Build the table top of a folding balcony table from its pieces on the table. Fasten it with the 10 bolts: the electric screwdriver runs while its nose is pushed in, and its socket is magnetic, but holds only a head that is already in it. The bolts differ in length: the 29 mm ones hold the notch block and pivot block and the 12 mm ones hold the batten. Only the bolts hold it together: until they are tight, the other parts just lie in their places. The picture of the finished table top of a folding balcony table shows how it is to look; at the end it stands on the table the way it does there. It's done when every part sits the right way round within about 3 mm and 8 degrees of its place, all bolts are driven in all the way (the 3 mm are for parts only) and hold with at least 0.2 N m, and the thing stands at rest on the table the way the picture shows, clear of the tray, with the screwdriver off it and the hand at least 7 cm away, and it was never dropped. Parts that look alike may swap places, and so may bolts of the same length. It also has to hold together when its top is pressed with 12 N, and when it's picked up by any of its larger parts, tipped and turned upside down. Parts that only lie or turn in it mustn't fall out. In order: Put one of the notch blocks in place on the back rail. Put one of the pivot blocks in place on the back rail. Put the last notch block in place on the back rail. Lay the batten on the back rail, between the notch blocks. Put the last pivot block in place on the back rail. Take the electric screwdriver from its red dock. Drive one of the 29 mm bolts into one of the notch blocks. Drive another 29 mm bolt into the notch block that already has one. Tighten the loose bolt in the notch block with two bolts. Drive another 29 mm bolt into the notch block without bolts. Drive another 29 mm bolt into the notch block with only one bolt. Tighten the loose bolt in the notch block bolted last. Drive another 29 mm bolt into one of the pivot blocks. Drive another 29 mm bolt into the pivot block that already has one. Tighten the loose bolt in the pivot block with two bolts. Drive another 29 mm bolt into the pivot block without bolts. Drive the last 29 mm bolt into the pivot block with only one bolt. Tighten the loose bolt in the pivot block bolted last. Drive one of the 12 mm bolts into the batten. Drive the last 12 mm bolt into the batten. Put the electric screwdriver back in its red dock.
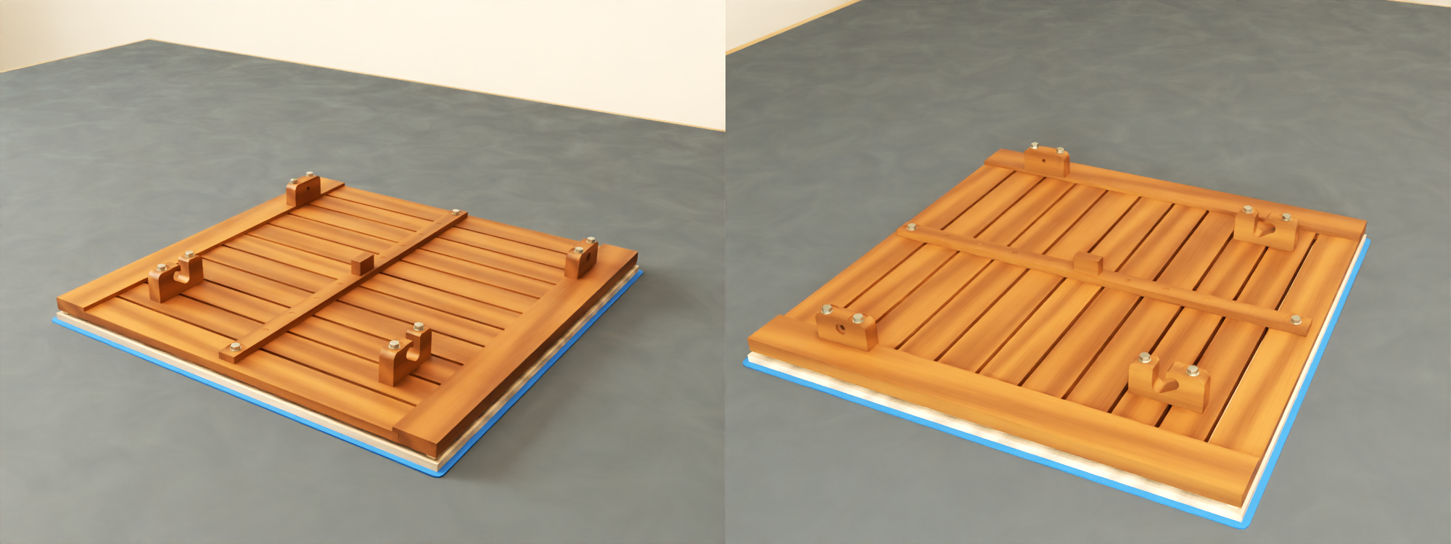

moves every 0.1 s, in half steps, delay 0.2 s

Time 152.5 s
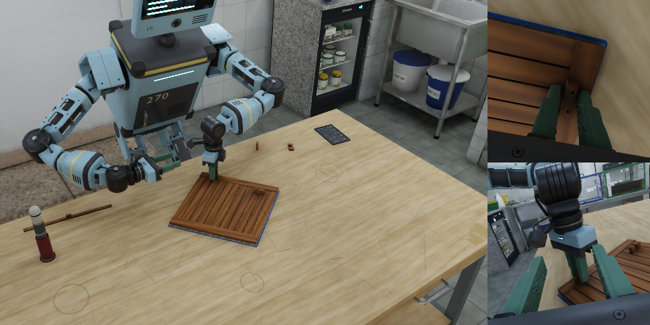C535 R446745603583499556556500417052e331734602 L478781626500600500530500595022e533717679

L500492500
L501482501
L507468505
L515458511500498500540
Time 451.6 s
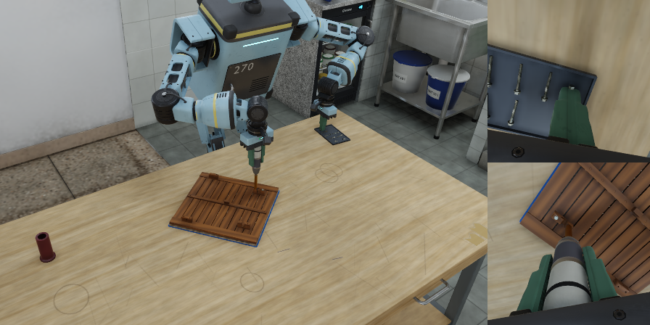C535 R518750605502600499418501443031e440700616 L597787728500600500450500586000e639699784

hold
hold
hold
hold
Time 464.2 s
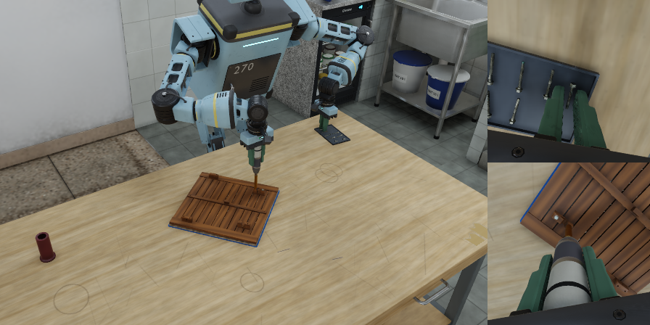C535 R518749605502600499418501443031e440700616 L598787728500600500450500586012e639699785

hold
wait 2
L500500500500500500488
hold
hold
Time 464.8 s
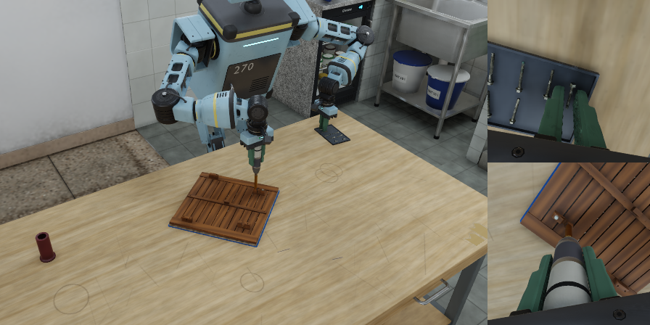C535 R518749605502600499418501443031e440700616 L598787728500600500450500586002e639699785

L500502500
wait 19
L500498500
R500500500 L500488500
R500496500 L498474491498500504500
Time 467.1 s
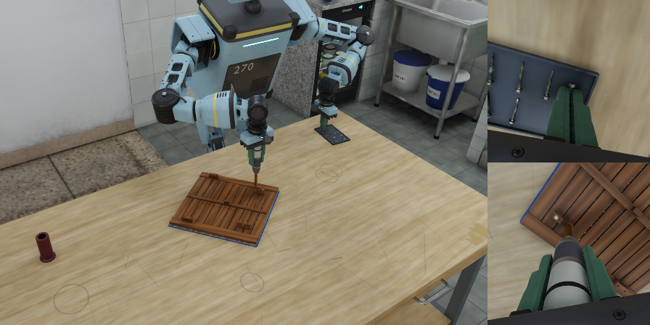C535 R518749605502600499418501443031e440700616 L598787728500600500450500586002e639699785

R500488500 L487462477494498508500
R501476499 L477458456488498516500
R501464501 L464460433481498527500
R503458503 L457468413475498535500
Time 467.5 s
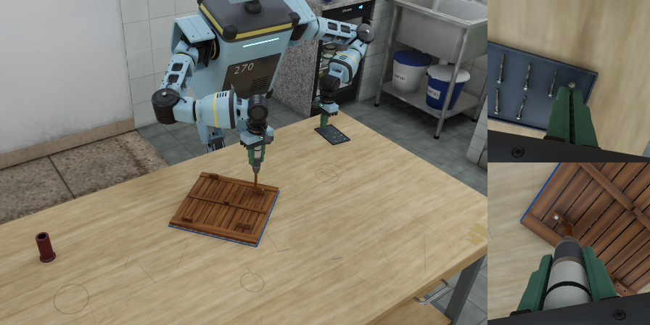C535 R518748605502600499418501443031e440699615 L596780724496600497449501586002e639697785

R507452507 L450476402471496539500
R513450515 L449476398471496542500
R523454525 L452474398469496544500e502514463
R529462533 L453472397469496544500
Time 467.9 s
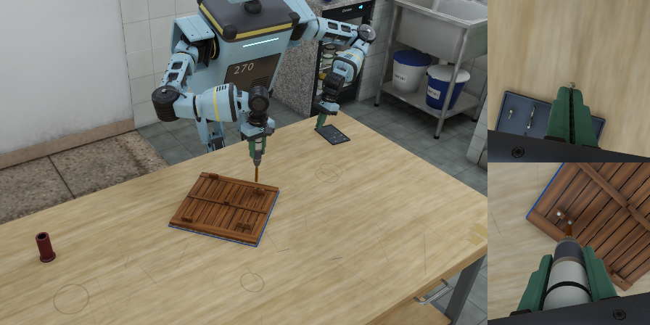C535 R519739606502600499418501443031e442695614 L586774705471593479447503585002e640699779

R532468539 L455472398469496544500
R535472542e536476492 L453474400469498544500
R535472539e535462491 L453474403471498542500
R533472537e534460493 L453472403472496544500
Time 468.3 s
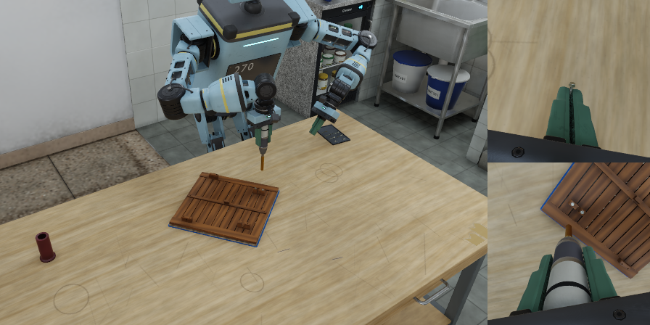C535 R526730615502600499418501443031e450692613 L575767680441569457444503583002e639705770

R531474537e534466496 L456472403472496544500
R529472536 L457472404471498542500
R529470536e537478499 L454474407472498544500
R532466536e538466501 L451474409474498540500
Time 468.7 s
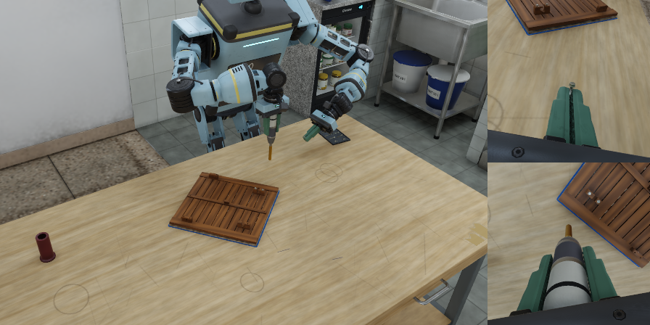C535 R533725623501600499418501443031e457685612 L566760659425537445442502581002e632721760

R533470537501500501500e540462502 L451480418480498531500
R533474537 L451484431486498523500
R533480537 L455492449492498512500
R534486534 L459498467497498505500
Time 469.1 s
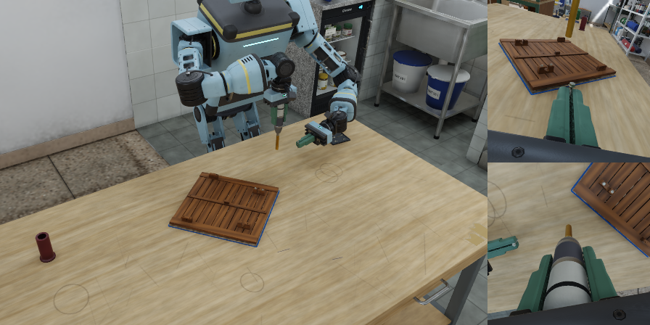C535 R539719630501600500418500443031e466679612 L557756643420511441441500581002e617737748

R534498529 L470500479
R531506523 L481502488500500500500
R522508515
R511504509 L497500500
